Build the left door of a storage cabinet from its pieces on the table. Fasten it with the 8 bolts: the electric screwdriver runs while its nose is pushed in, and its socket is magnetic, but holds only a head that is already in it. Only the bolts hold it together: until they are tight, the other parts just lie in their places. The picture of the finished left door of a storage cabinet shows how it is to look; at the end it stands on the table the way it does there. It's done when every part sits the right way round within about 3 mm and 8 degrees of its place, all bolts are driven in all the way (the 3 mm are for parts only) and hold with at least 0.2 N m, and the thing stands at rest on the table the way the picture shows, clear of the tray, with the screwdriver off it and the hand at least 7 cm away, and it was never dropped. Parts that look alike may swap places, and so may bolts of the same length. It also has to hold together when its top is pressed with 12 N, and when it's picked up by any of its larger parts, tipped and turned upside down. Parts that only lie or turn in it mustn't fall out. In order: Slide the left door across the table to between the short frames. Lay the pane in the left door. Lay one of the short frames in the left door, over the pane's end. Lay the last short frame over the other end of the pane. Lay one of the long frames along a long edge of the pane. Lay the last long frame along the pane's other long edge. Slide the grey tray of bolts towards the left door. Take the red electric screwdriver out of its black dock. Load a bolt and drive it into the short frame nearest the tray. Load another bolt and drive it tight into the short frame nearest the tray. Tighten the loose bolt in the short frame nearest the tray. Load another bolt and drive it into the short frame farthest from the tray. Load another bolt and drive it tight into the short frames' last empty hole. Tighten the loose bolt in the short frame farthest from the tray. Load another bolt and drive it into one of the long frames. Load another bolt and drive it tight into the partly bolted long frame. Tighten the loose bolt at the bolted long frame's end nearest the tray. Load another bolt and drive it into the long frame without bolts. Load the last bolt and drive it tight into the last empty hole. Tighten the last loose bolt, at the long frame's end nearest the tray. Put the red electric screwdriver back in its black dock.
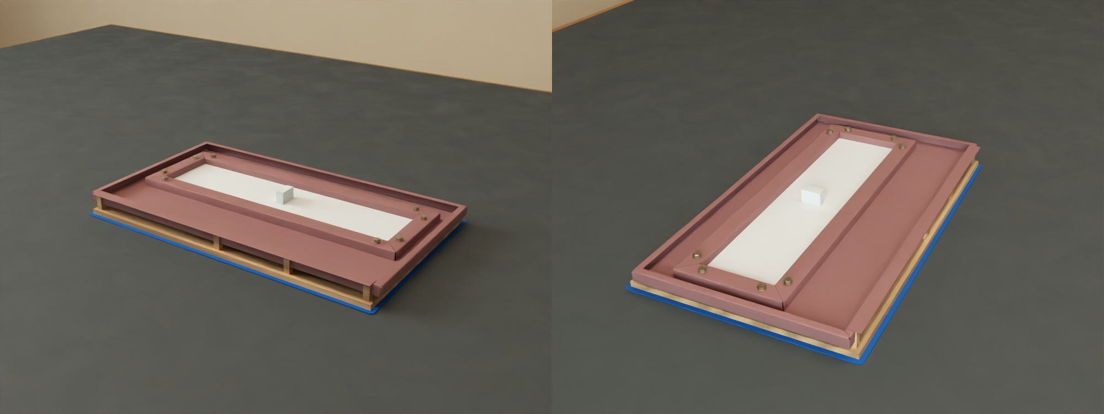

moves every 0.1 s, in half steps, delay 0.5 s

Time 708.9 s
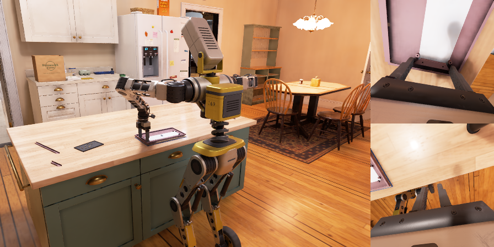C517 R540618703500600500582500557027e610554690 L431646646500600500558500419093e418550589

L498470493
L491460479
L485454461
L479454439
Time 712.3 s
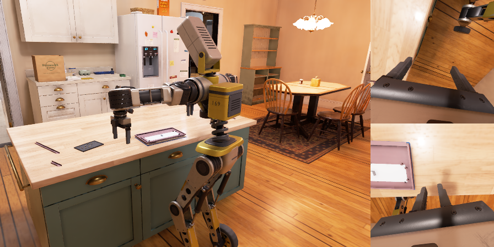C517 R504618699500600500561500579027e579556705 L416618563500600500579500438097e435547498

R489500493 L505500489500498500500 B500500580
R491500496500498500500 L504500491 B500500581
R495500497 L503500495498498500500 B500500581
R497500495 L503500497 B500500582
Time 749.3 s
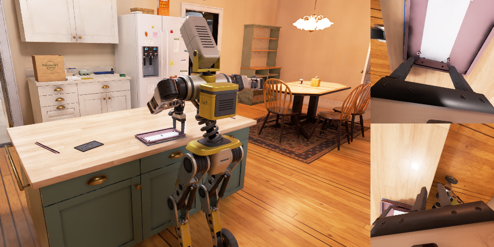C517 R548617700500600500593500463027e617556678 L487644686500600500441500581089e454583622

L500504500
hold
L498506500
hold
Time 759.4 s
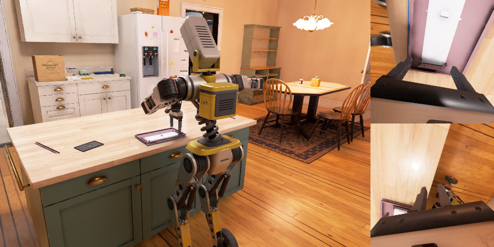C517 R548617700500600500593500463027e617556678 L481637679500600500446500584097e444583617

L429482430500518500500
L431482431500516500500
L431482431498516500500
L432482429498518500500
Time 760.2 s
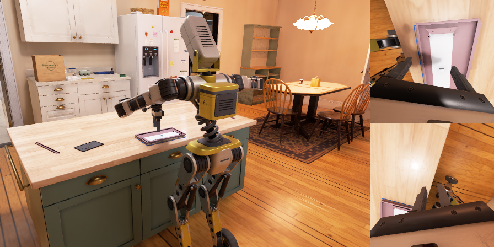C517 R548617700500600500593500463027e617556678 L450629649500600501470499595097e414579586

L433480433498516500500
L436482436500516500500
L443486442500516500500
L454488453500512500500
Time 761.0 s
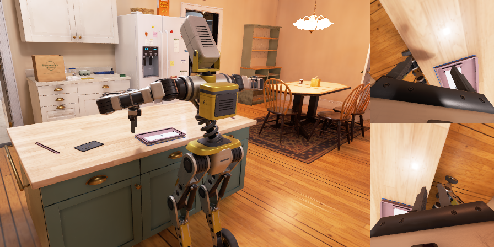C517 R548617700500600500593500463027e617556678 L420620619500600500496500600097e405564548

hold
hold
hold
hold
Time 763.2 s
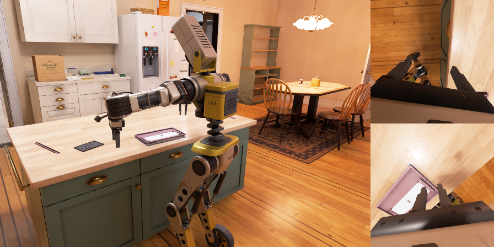C517 R491617695500600500600500510027e566560705 L411618554500600501457499590097e435552490

R493500494500498500500 L506500493500498500500 B500500582
L503500495 B500500583
R499498498500498500500 L503500497500498500500 B500500584
R499498498 B500500583
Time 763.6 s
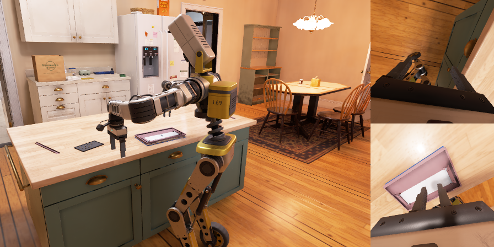C517 R460617679500600500592500538027e525561709 L424618521500600500433500574097e468550465

B500500582
B500500581
R501500502 L498500501 B500500580
R503500505500502502500 L495500503500502500500 B500500577
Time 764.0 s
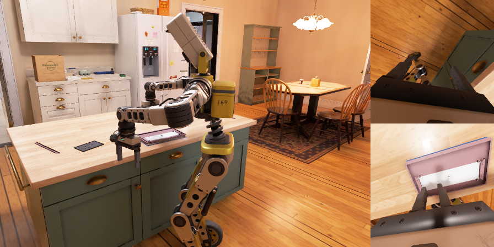C517 R439617660500600500581500559027e500561705 L441618498500600500418500557097e493549455

R504502507 L493500504 B500500574
R504500509500502500500 L491500504500502500500 B500500572
R504500509500502500500 L491500504500502500500 B500500569
R503500511500504500500 L489500503500502500500 B500500564
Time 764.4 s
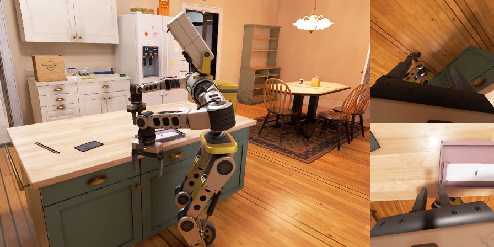C517 R421617634500600500563500577027e469562693 L465618478500600500406500534097e526549449

R502500515500504500500 L486498505500504500500 B500500559
R502500517500504500500 L484498504500504500500 B500500555
R502500515500504500500 L484500504500504500500 B500500551
R502500517500504500500 L483502504500504500500 B500500545
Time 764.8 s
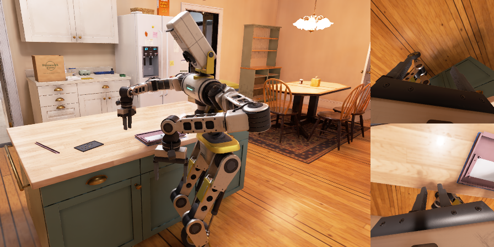C517 R413617610500600500545500589027e445561678 L488618466500600500401500513097e555550451

R501500519500504500500 L481500503500504500500 B500500539
R503500521500504500500 L480500505500506500500 B500500534
R501500521500506500500 L481500503 B500500528
R501500521500506500500 L479500503500504500500 B500500521
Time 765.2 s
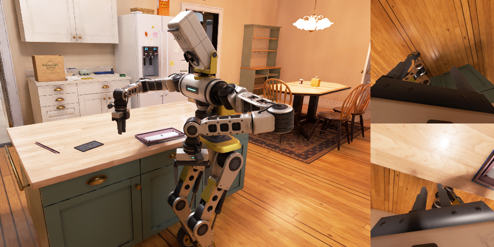C517 R409617592500600500531500595027e430560663 L506618461499600500400499497097e576552457

R500500525500506500500 L477500502500506500500 B500500515
R500500525500504500500 L476500504500506500500 B500500509
R500500523500504500500 L477500502500506500500
R501500521500506500500 L479500501498506500500
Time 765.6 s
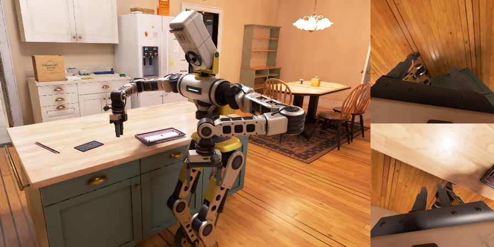C517 R409617582500600500523500597027e422559653 L516618460499600500401499489097e587555462

R500500516 L483500502
R500500508500502500500 L491500504500502500500
R501500504 L496500501
hold
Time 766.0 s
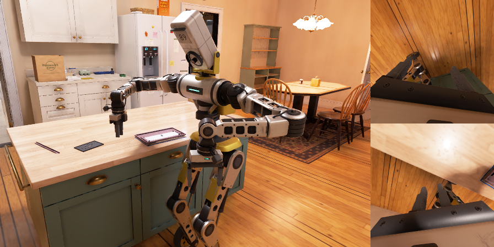C517 R409617582500600500523500597027e421558652 L516618460499600500401499489097e589558463

L500500500
hold
hold
hold
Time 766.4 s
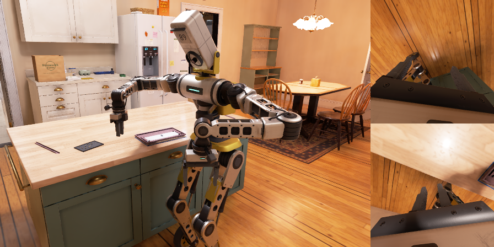C517 R409617585500600500526500597027e423557656 L513618460499600500400499492097e585560462

L500500500
hold
B503500500
B511500501
B520500502
R497502495 L500502498 B529500502
B537500503
L502500499 B544500504
R499500496500498500500 L502500499500498500500 B551500504
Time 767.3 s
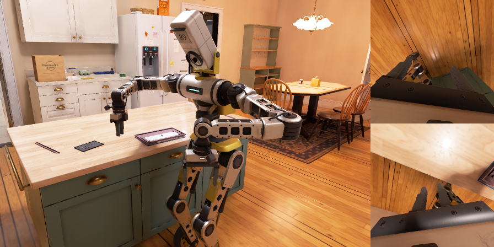C517 R409617585499600500526500597027e423556656 L512618460499600500400499492097e585560462

B556500504
B561501505
R500502498 L500502498 B564501505
L502502499 B567500505
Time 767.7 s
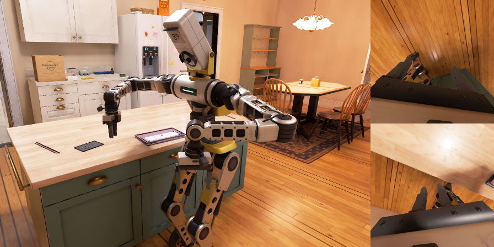C517 R400617576499600500525500597027e413557647 L504618452499600500400499491097e577560455

B568500506
R498500500 B568500506
B567500505
B565500505
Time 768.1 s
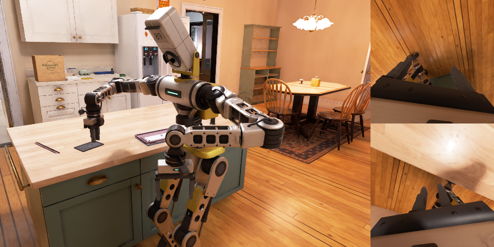C517 R381617558499600500523500597027e393557629 L488618436499600499401499489097e560559440

B561501505
B557501505
L500500500 B551500504
R501500502 L498500501 B545500503
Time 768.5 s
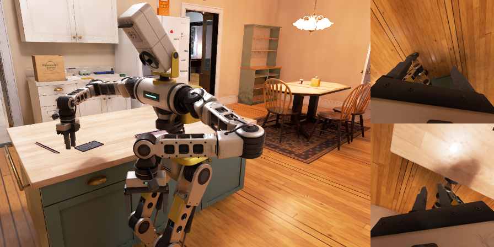C517 R358617536500600500521500598027e369557607 L468618416499600499401499487097e540559421

R501500504 L498498501 B537500503
B529500503
R501498502 L500500500 B521500502
R501498504500502500500 L498500501500502500500 B513500501
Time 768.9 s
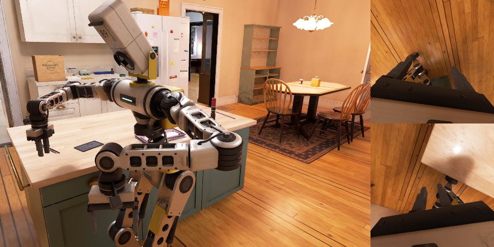C517 R338617515500600500520500598027e348557587 L449618397499600500401499486097e521559403

R500500506 L498500501 B505500498
R501500511500502500500 L493498502500502500500 B500500490
R502500523500504500500 L479498503500504500500 B499500476
R501500537500508500500 L462500505500508500500 B500500461
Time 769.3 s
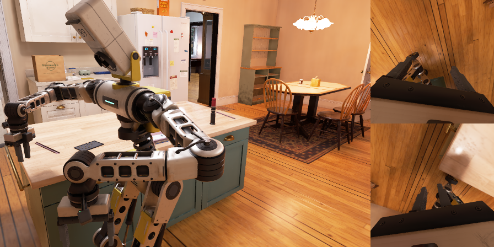C517 R325617502500600500519500598027e335557574 L437618385499600500401499485097e510559392

R500500548500512500500 L452500508500512500500 B500500448
R504500549500512500500 L454500511498512500500 B500500439
R508500541500510500500 L460500510498510500500 B500500433
R507500529500508500500 L471500509500508500500 B501500430
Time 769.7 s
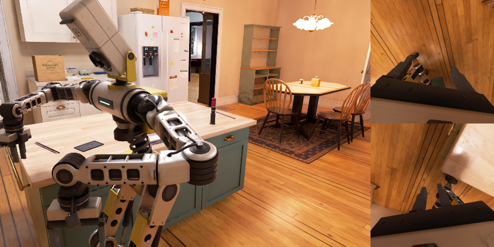C517 R323617503500600500521500598027e334556574 L433618383499600500401499487097e505560388

R506500518 L482500508 B501500430
B500500434
R499500496 L505500497 B500500442
R492500483500496500500 L517500490500496500500 B500500453
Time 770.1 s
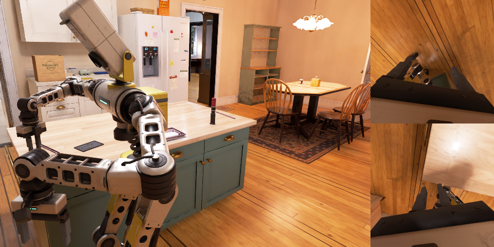C517 R326617530500600500543500590027e352552597 L406618389500600500400500510097e478565379

R485500471500492500500 L525500482500492500500 B500500465
R478500463500490500500 L533500475500490502500 B500500480
R476500459500488500500 L540500471500488502500
R478498457500488500500 L540500471502488500500
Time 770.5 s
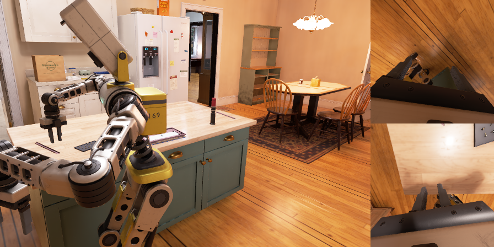C517 R336617559500600500564500577027e377550617 L378618402500600500406500534097e446566376

R483498469500492500500 L530500481502492500500
R490500483 L515500491500496500500
L505500497
L502500499
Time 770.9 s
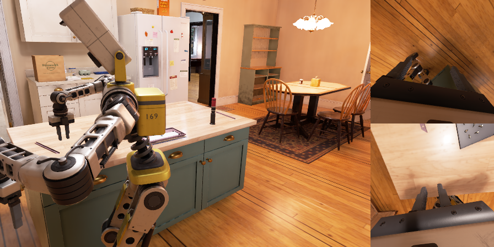C517 R340617565500600500568500573027e385553621 L372618406499600499408500540097e437564375

hold
R500500498
R500500498500498500500
R500500500
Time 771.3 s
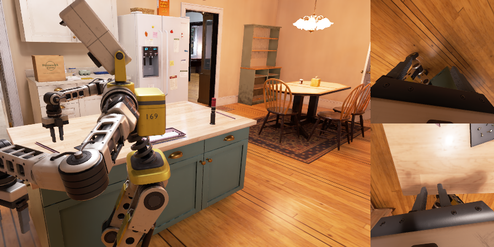C517 R336617558500600500564500577027e378557617 L379618402499600500406499534097e446560374

R500500500500502500500
R500500500500502500500
hold
hold
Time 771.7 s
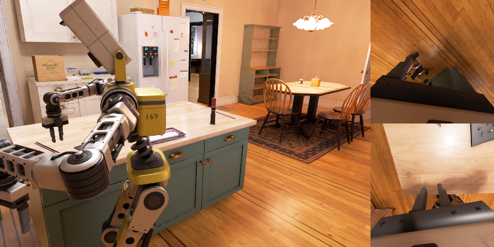C517 R336617558500600500564500577027e378557617 L379618402499600500406499534097e446560373

R500500502500498500503
R497502503500490500500
R494504509500476500500
R487508517500458500500
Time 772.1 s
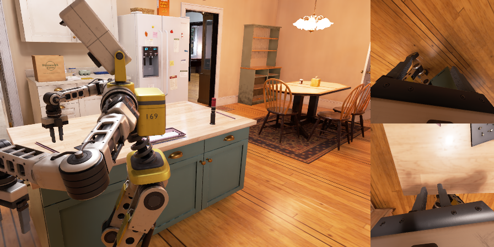C517 R336617558500600500564500577027e378557617 L379618402499600500406499534097e446560374

R481512526500440500500
R477516531500426500500
R476516535500418500500
R476516535500416500500
R477516533500416500500
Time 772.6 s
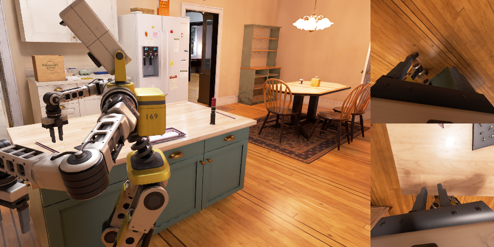C517 R335617559500600500556500583027e378557617 L379618402499600500406499534097e446560374

R476516535500416500500
R476516537502416500500
R476516537500414502500
R476516535500414500500
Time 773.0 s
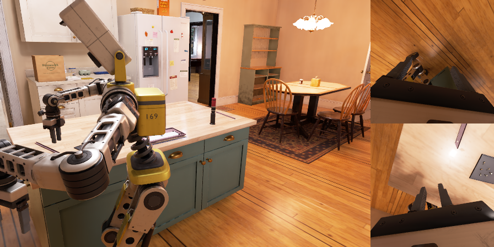C517 R330621567500600500499500600030e380556618 L379618402499600500406499534097e446560374

R475514535500416500500
R473514534500416500500
R473516534500414500500
R473518534500414502500
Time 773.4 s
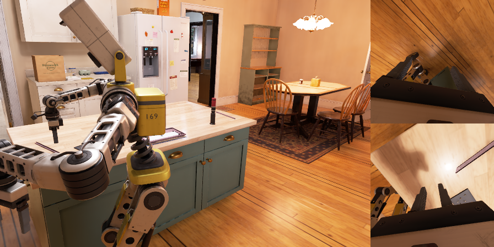C517 R325624573500600500446500584030e380557618 L379618402499600500406499534097e446560374

R475516535500416502500e493498496
R476516537502416500500
R476516535502414500500
R477518533500418500500
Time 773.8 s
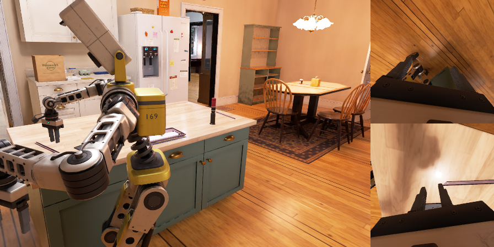C517 R320627581500600500406500534030e380557618 L379618402499600500406499534097e446560374

R478516529500426500500
R481512526500438500500
R487508517500458500500
R494504509500476500500
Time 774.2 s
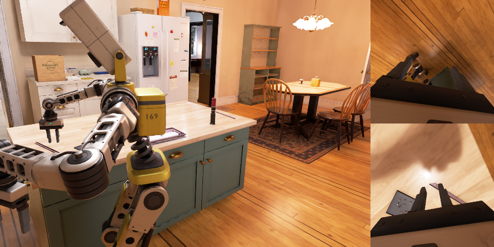C517 R314631589500600500404500471030e378558617 L379618402499600500406499534097e446560374

R497502503500488500500
hold
hold
hold
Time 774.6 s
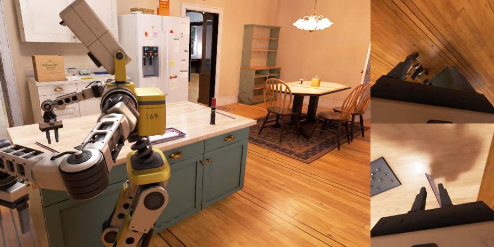C517 R309634596500600500434500425030e376560615 L379618402499600500406499534097e446560374

hold
hold
hold
hold
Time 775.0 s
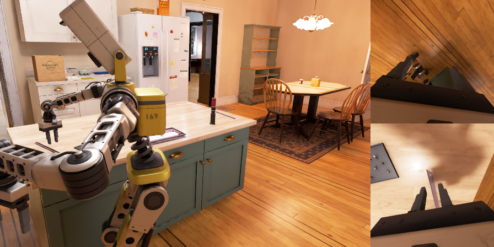C517 R308635597500600500444500417030e375560615 L379618402499600500406499534097e446560374

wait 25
R497502503
R490508508
R479518517
R464530528502502500500
R454538536
R454542536
R461538529
R477532517
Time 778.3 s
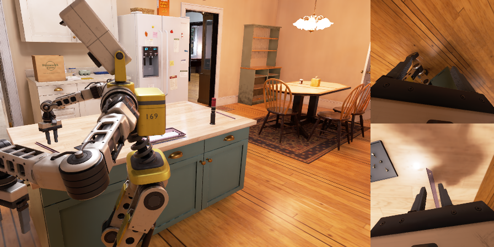C517 R307636598500600499444500417030e375561614 L379618402499600500406499534097e446560374

R490524508
R497516503
R498508501
R498504500
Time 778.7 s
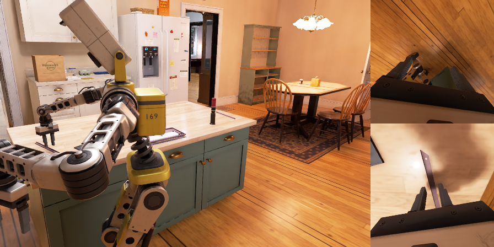C517 R297646606500600500443500418030e365568603 L379618402499600500406499534097e446560374

hold
hold
R500500500500502500470
hold
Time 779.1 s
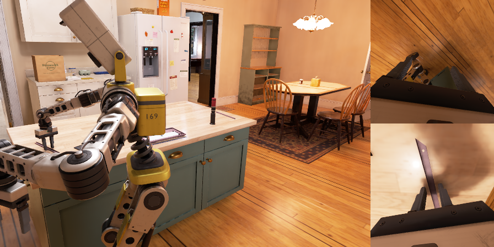C517 R295649607500600500443500418030e363570600 L379618402499600500406499534097e446560374

hold
hold
hold
hold
hold
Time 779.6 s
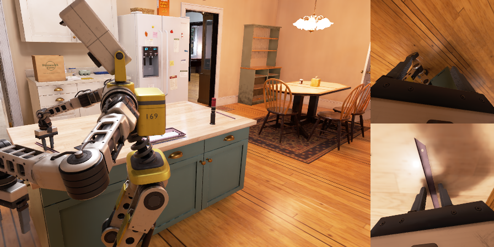C517 R295650607500600500442500418022e363570600 L379618402499600500406499534097e446560374

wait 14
R500496500
R500488500
R502476500
R502460499
R503444497
R502432490
R509428482
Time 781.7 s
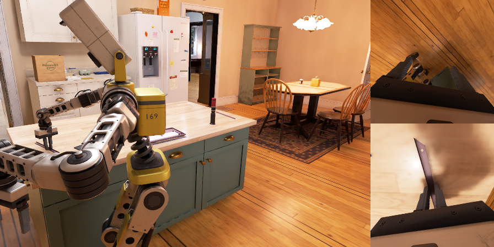C517 R295649607500600500442500418014e363570600 L379618402499600500406499534097e446560374

R516428469
R524430457
R529432445
R530434440
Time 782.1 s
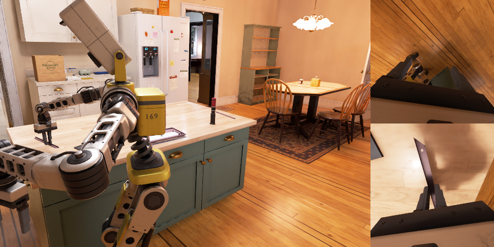C517 R295639606500600501442500418014e365566604 L379618402499600500406499534097e446560374

R530436440
R532436440
R532436440
R532438440
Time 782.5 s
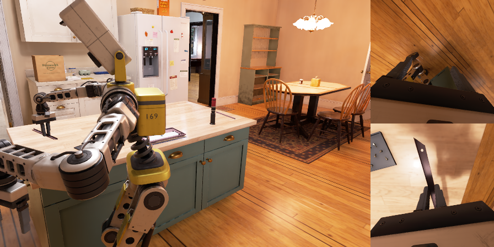C517 R300623599500600501442500418014e370559610 L379618402499600500406499534097e446560374

R530436440
R530436442e491482496
R530444448
R526454457
